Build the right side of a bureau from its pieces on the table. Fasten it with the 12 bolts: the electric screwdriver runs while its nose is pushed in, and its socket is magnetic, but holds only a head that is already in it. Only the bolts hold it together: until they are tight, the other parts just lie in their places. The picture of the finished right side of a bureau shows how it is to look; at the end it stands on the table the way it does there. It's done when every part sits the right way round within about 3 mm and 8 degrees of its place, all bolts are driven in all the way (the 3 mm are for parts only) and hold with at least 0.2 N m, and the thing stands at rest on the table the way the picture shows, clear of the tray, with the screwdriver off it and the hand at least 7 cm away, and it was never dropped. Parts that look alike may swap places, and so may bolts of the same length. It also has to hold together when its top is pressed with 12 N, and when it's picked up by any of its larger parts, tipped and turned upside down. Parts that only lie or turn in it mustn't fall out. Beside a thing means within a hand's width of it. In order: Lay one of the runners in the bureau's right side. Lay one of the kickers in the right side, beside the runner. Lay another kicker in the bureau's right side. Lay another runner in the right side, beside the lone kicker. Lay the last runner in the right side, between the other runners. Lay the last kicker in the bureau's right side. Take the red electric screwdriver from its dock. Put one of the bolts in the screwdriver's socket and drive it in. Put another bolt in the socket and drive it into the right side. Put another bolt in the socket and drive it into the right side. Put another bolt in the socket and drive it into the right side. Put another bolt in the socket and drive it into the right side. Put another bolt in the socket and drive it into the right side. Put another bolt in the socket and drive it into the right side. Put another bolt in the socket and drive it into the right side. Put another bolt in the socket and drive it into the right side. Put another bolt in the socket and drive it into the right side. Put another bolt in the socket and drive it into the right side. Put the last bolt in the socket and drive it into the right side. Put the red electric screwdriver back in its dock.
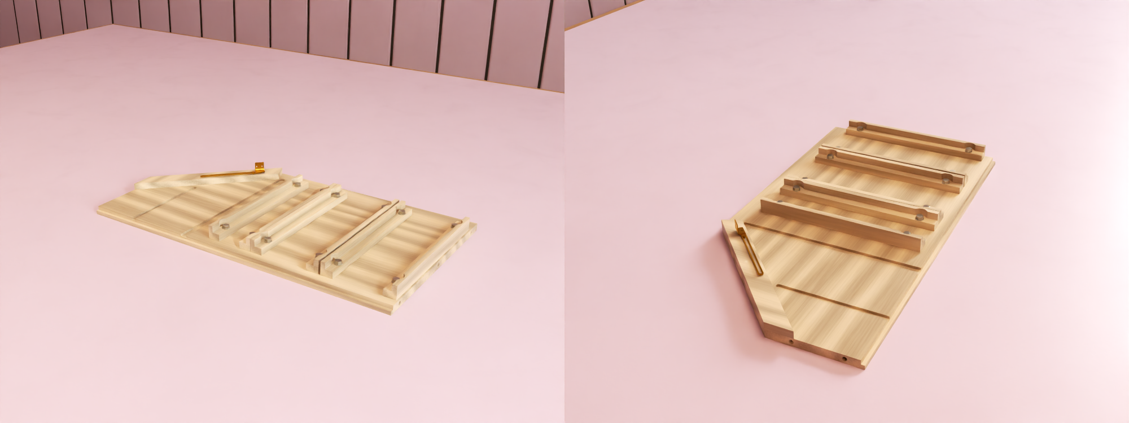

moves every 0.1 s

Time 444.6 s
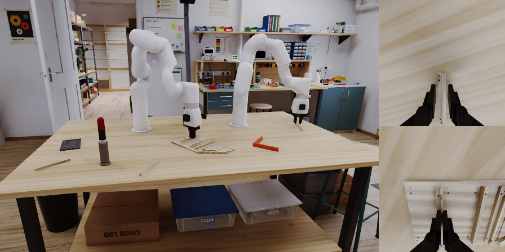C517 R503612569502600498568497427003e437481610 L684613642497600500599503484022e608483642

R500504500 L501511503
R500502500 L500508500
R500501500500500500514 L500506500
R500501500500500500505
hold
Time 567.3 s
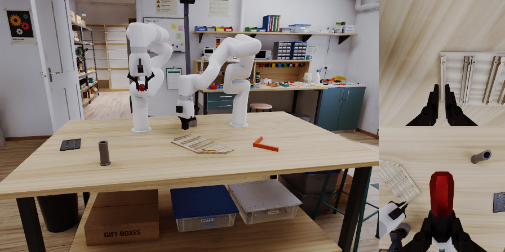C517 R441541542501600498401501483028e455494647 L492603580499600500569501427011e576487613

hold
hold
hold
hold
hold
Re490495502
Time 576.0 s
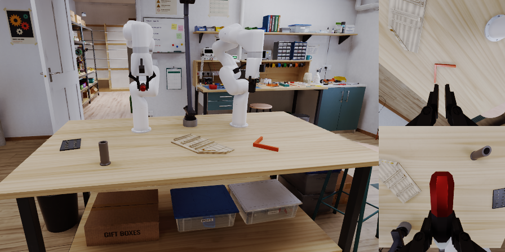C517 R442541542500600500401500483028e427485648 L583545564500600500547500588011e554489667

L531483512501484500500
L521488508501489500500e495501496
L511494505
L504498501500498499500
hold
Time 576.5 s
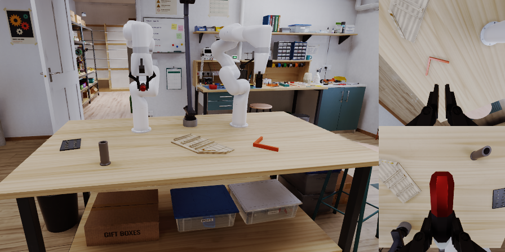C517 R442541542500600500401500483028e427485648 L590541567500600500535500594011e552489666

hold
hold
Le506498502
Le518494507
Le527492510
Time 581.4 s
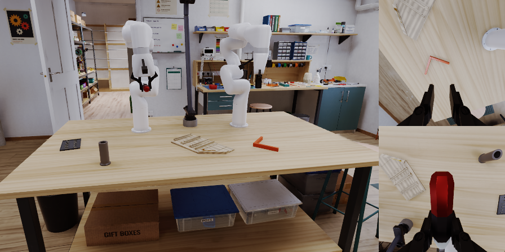C517 R447542543509600501404509474028e426485647 L588541566500600500522500598033e567485670

R535510503500480479500 L486497486500471500500
R539511503499477476500 L484496484500467500500
R541510503497477474500 L484495483500466500500
R542511502495477473500 L483495482500465500500
R542511502492478472500 L485496483500465500500
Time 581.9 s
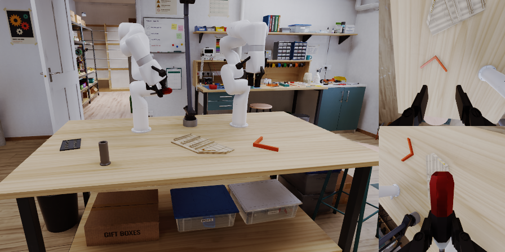C517 R468548544549587509435543438028e418484644 L580538557500600501461499592050e566483663

R542511503490480472500 L483497483500465500500e495498485
R542511504489481472500 L482497484499465500500
R542510504487482471500 L481497487499465500500
R542510503485484471500 L480496490499464500500
R540510502484487471500 L478496492500465500500
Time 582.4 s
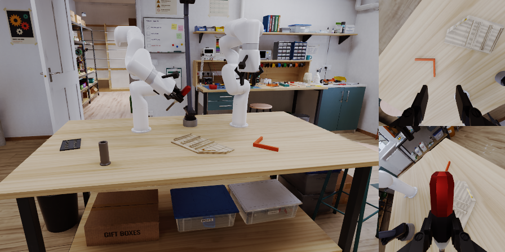C517 R490553545582556514484546412028e413481634 L570536550500600500413500550050e563483656

R540510503483488470500 L477495492500465500500e492501492
R540510503482490470500 L476495493500464501500
R540509503481492471500 L476496493500464501500
R539509503481495472500 L477496493500464500500
R536508502483497474500 L477496494500465500500e490503493
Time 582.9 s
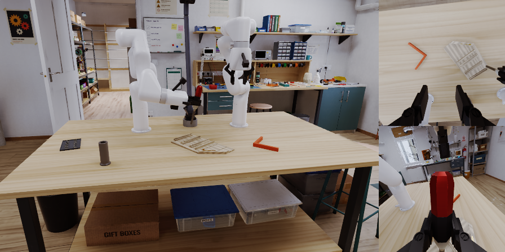C517 R510559547598514516515513402028e421479613 L557534546500600501401500486050e560483652

R526505502487499480500 L478496494499465500500
R516503501492500487500 L478497495500465500500
R508500501496500494500 L478496498500465500500
L478497500500465500500e483507498
R500499500 L477496503500466500500
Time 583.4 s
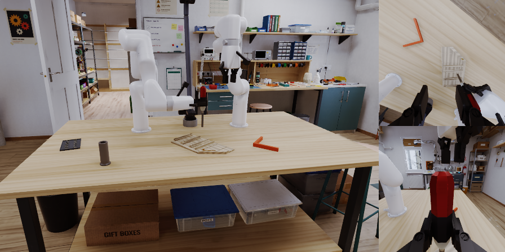C517 R516560547599500516516500401028e428481603 L545532545500600501429500429050e553486649

L476496505500465500500
L477495505500464500500
L476496505500465500500e478513501
L477496506500465500500
L474497506500466500500
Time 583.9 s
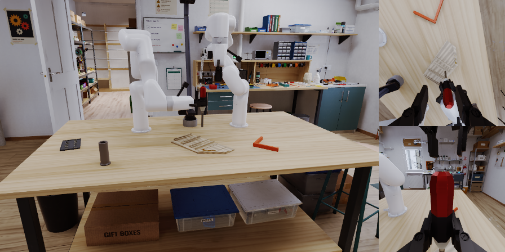C517 R516560547599500516516500401028e428481603 L532530548500600500486500401050e542492650

L474497503500470501500
L472498501500477501500
L470500498500487500500
L469501497500494500500
L477501497
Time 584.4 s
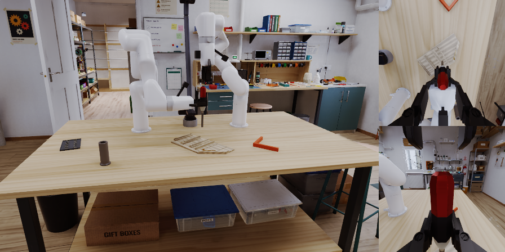C517 R516560547599500516516500401028e428480603 L517530548500600500516500401050e536496647

L487501497
L494501498500500500500
hold
hold
hold
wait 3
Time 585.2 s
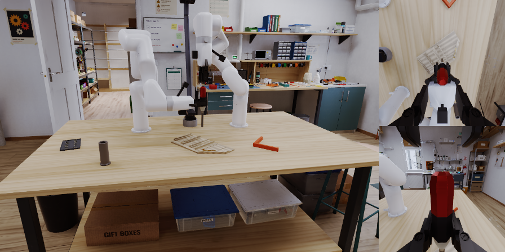C517 R516560547599500516516500401028e428481603 L515530547500600500516500401050e536497646

hold
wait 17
L500503500
L499507500
L499515500
L499523500
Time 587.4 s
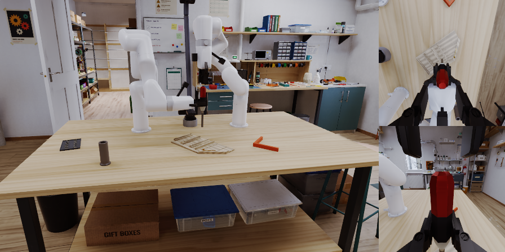C517 R516560547599500516516500401028e428481603 L515534547500600500517500401050e535497647

L500530499e491509507
L500532499
L501531499
L501525500
L500518500
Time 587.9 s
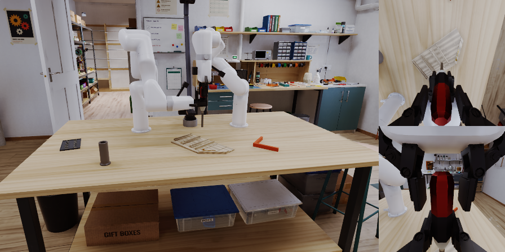C517 R516560547599500516516500401028e428481603 L515550547500600501516501401050e531501650

L499510500
L500504500
L500502500
hold
L501500500500500500460
L500500500500500500460
L500500500500500500460
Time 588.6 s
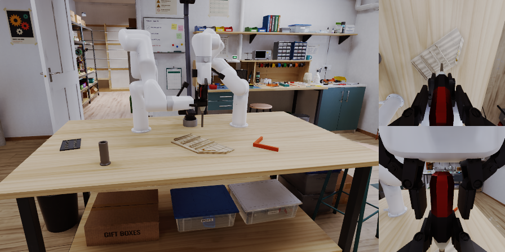C517 R516560547599500516516500401028e428481603 L515551546500600500516500401050e531502651

hold
hold
L500500500500500500460
L500500500500500500461
hold
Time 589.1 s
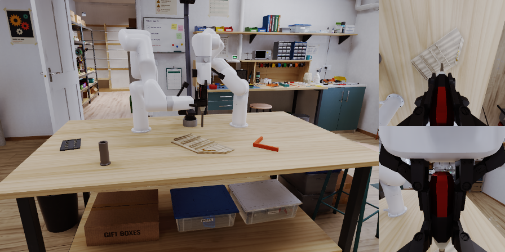C517 R516560547599500516516500401028e428481603 L515551546500600500516500401029e531502651

hold
hold
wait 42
R500500500500500500518
hold
hold
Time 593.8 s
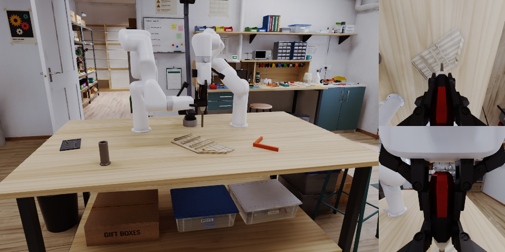C517 R516560547599500516516500401029e428481603 L515551546500600500516500401029e531502651

hold
hold
hold
hold
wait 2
R497500500
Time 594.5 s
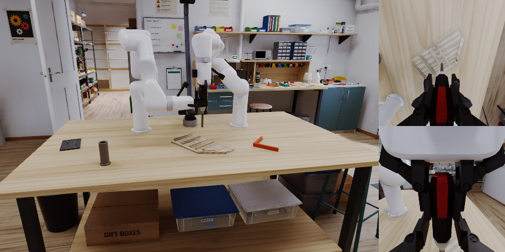C517 R516560547599500516516500401046e428481603 L515552546500600500516500401029e531502651

R491500499
R481500497
R472499496500500500463
R463500494502500501500
R459504495506499504500
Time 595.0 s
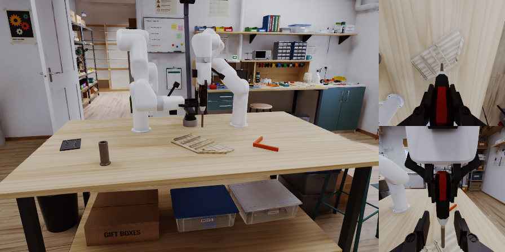C517 R503560545599501516516502401041e425480604 L515552546500600500516500401029e531502651

R455509498512500508500
R451512500519501512500
R450515503524502516500
R447517505526503518500
R446518505527504519500
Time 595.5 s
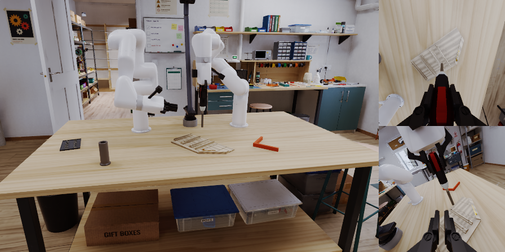C517 R476567547597520516506543410008e419479611 L515552546500600500516500401029e531502651

R447518504527506519500
R447517504527508519500
R446517503526509519500
R446517503525510519500
R445517504526512520500
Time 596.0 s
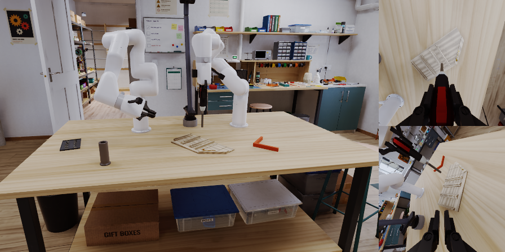C517 R448576549589543515473576441008e415479616 L515552546500600500516500401029e531502651

R446517505525513519500
R445517505524515519500
R446517505523516519500
R445516505522518520500
R445516505521519519500
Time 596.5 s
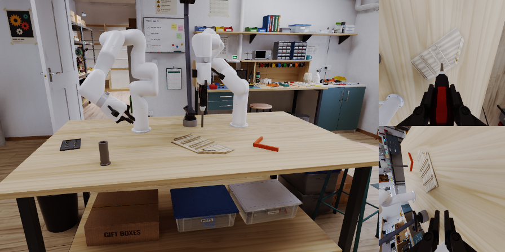C517 R421585552575565513436576488008e415479617 L515552546500600500516500401029e531502651

R445516504520520519500
R445517504520521519500
R443516504519522519500
R442515504517524519500
R445516503515524518500
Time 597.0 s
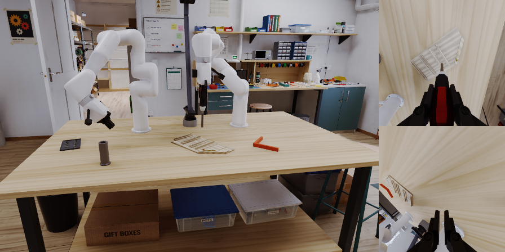C517 R391593555557582511422548540008e413479613 L515552546500600500516500401029e531502651

R446517503514525518500
R442519505513526518500
R442518505512527518500
R444517505510527517500
R446515504508527517500
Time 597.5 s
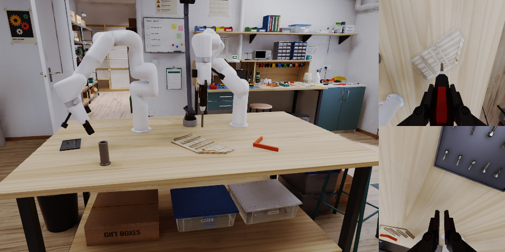C517 R362603557535593508443514581008e410481603 L515552546500600500516500401029e531502651

R448514504507526516500
R458512502505522513500
R470509501503516510500
R483506500501509506500
R493502499500503503500
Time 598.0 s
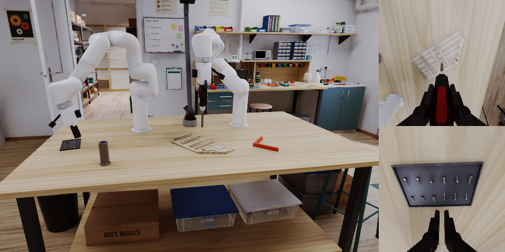C517 R346607558521598507468500595008e407483595 L515552546500600500516500401029e531502651

hold
hold
R500500500
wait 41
R501502497
R502505494
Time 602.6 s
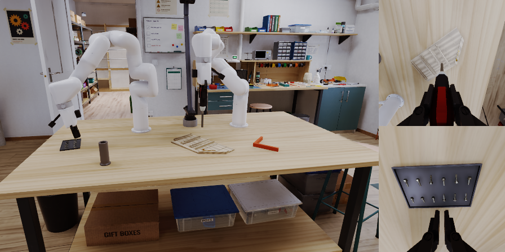C517 R345608558520598507468500595008e407484595 L515552546500600500516500401029e531502651

R504509490
R503510489
R503512492
R501513497
R501510500
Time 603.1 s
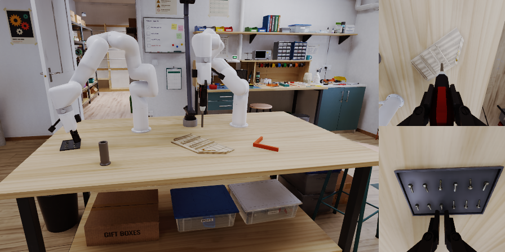C517 R347613554520598507468500595008e406486589 L515552546500600500516500401029e531502651

R502506500500500500503
R500503500500500501503
R500503500500500500503
R500502500500500500503
R500501500500500500496
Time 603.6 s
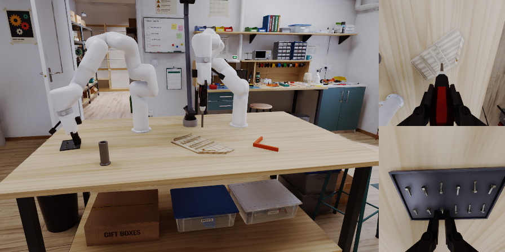C517 R347615554520598507468500595011e406487588 L515552546500600500516500401029e531502651

R500501501
R500501500
R498501500500500500490
R496501499
R494501498499500502500
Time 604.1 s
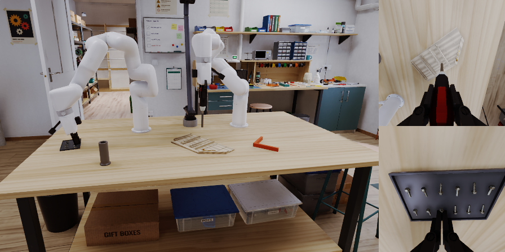C517 R346615554520598507468500595002e405487588 L515552546500600500516500401029e531502651

R493499498498500504497
R497501499498500505500
R500502500498500506500
R501502500498500509500
R501502500497500511500
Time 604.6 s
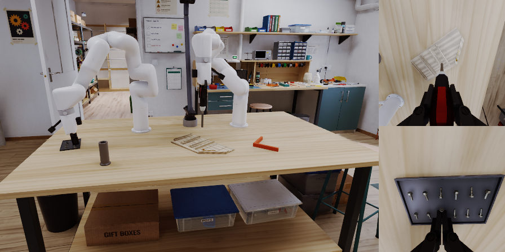C517 R345616553509599504468500595002e407485590 L515552546500600500516500401029e531502651

R501503500497500508500
hold
hold
hold
hold
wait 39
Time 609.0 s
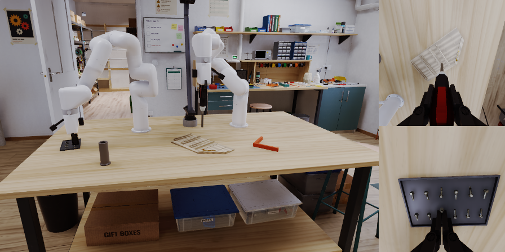C517 R345616553502600501468500595002e409484592 L515552546500600500516500401029e531502651

R501502501 L499498499500501500500
R501499501 L494498497500506500500
R502495501 L488497495500512500500
R502487500500498499500 L479496493500520500500
R506481499501494498500 L472494491500527501500
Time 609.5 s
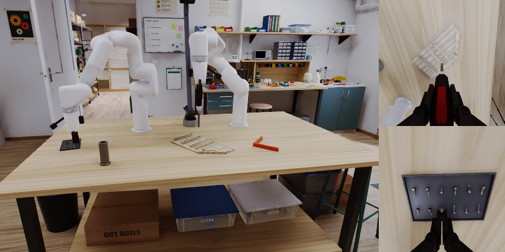C517 R346612553503600501466500594002e409483595 L508550544500600500494501400029e532500648

R515481500503488497500 L468492491500531501500
R526485500505480494500 L469491494500532500500
R533490502507473491500 L467492500499533500500
R537494501507469489500 L467493507500533500500
R539496501506468487500 L469492512500533501500
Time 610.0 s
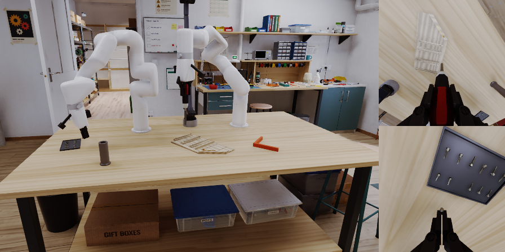C517 R361606554514598514429500571002e412481604 L491547544500600501438501421029e533499640

R541497501505467485500 L472491517500533501500
R539497501504469485500 L476494522500532500500
R541497501503469483500 L479494526500532500500
R540497501502470482500 L484495527500530500500
R542497500501469481500 L487497526500527501500
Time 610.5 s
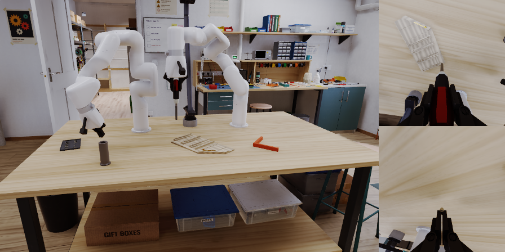C517 R382605555528591531405522522002e414481602 L480544557500600500405500468029e537496644

R542498500501470480500 L490502520500519500500
R542498500500471479500 L494506513500512500500
R541498500499472478500 L497507506501506500500
R539497500497474477500 L499505502
R541497500497474475500
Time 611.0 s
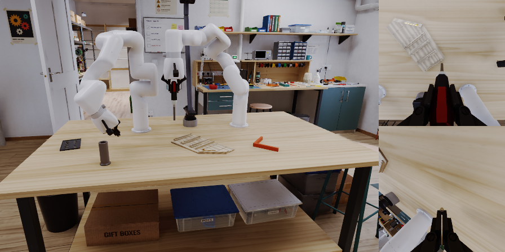C517 R404603555541578547422556474002e416482596 L478547562500600501401500483029e539494648

R541497500496475475500
R541497500495476474500
R539497500495478474500
R540498500495479472500
R540498500494481472500
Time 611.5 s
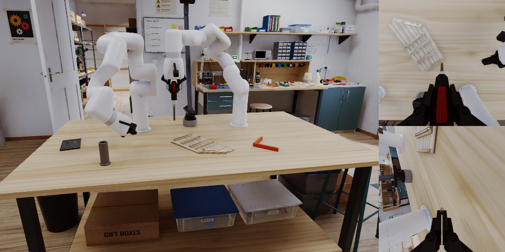C517 R426602555552561560474578443002e418486587 L478547562500600501401500483029e539494648

R540498501493482471500
R539497500492483471500
R539498501492484470500e506511480
R540497499491485469500
R539497500491487469500
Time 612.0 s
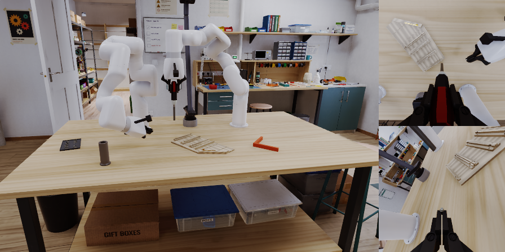C517 R447600555559541570535565433002e420491577 L478547562500600501401500483029e539494648

R539496499490489469500
R539496501490490468500
R539496501490491468500
R539496501490493468500
R538496502491495470500
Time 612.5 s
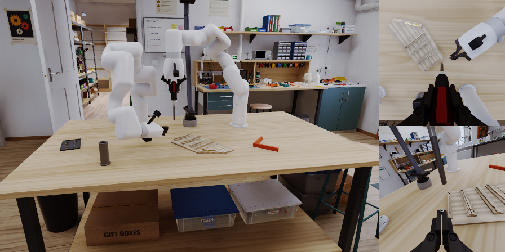C517 R468598555564518575572520434002e421498567 L478547562500600501401500483029e539494648

R531496505493497477500
R524497508495498484500
R514498507497500492500
R507500506
hold
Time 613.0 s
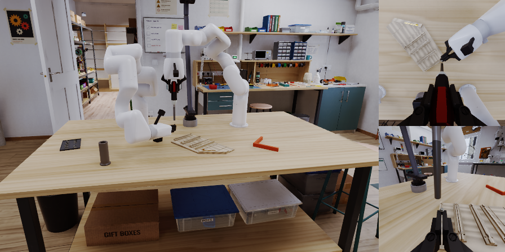C517 R477597558565510576576500435002e422501565 L478547562500600501401500483029e539494648

R501500501500500500500
R500500500
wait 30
L500500500
L501501499
L501503499499500500500
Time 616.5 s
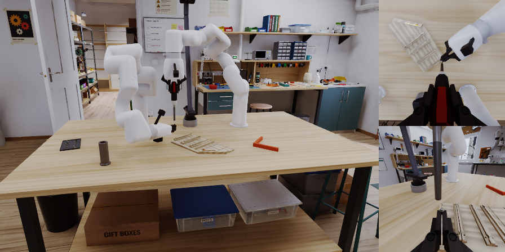C517 R477597559565510576576500435002e422501565 L478547561500600501401500483029e539494648

L501504499
L500504499
L501503499
L501502499
L500501500
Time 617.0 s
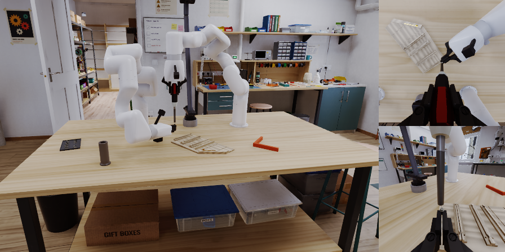C517 R477597559565510576576500435002e422501565 L478549561500600500401500483029e538495648

hold
hold
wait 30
L500501499
L501503498
R500499500 L501505498
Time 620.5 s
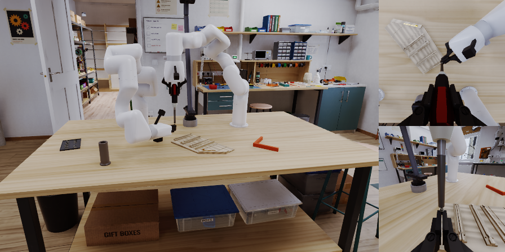C517 R477597559565510576576500435002e422501565 L479550560500600500401500483029e538495648

L501503499
L500502500
L500501500
L500501499
L501501499
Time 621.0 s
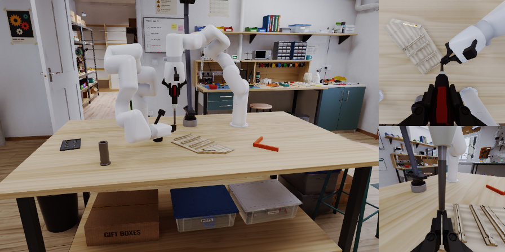C517 R477597559565510575576500435002e422501565 L479551560500600500401500483029e538495648

L501501500
L501501501
L500500502
L499501502
L498501500
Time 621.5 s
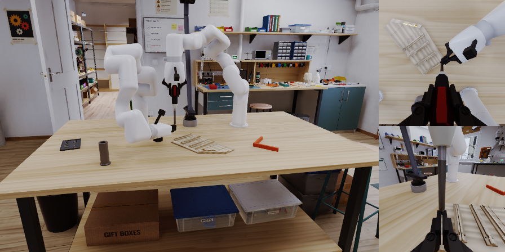C517 R477597559565510576576500435002e422501565 L479551561500600500401500483029e538495649

L498502499
L500502499
L501503500
L501505501
L500507501
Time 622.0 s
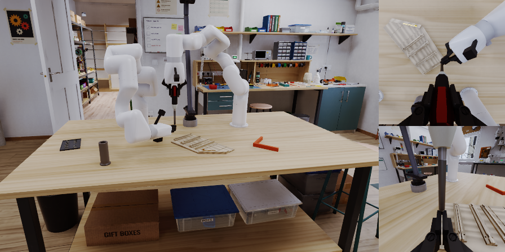C517 R477597559565511575576500435002e422501565 L479552560499600500401500483029e538495649

L500507501
L500507500
hold
L500504500
L500500501
